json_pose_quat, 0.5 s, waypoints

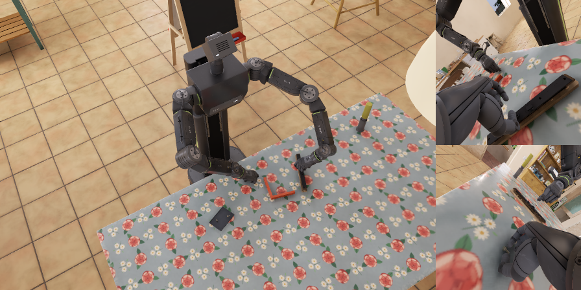R 412 -24 758, 2 5 -100, 31 95 5, 7, tips 14 25 90, 15 53 92, 5 36 62, -8 34 54, -18 33 48. L 522 228 822, -2 -5 -100, 45 89 -5, 12, tips 14 -22 91, 14 -57 92, 5 -36 63, -8 -34 55, -18 -33 50. Base. Camera 1315 -608 2513, -55 25 -80, 49 87 -6
{"right": {"position": [0.412, -0.024, 0.758], "rotation": [0.004, 0.159, 0.987, 0.026], "gripper": 0.007, "thumb": [0.014, 0.025, 0.090], "index": [0.015, 0.053, 0.092], "middle": [0.005, 0.036, 0.062], "ring": [-0.008, 0.034, 0.054], "little": [-0.018, 0.033, 0.048]}, "left": {"position": [0.522, 0.228, 0.822], "rotation": [0.005, -0.231, -0.973, 0.025], "gripper": 0.012, "thumb": [0.014, -0.022, 0.091], "index": [0.014, -0.057, 0.092], "middle": [0.005, -0.036, 0.063], "ring": [-0.008, -0.034, 0.055], "little": [-0.018, -0.033, 0.050]}, "base": [0.000, 0.000, 0.000]}

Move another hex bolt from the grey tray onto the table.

{"right": {"position": [0.412, -0.025, 0.779], "index": [0.015, 0.053, 0.091], "ring": [-0.008, 0.034, 0.055], "little": [-0.018, 0.033, 0.050]}, "left": {"gripper": 0.011, "little": [-0.017, -0.033, 0.049]}}
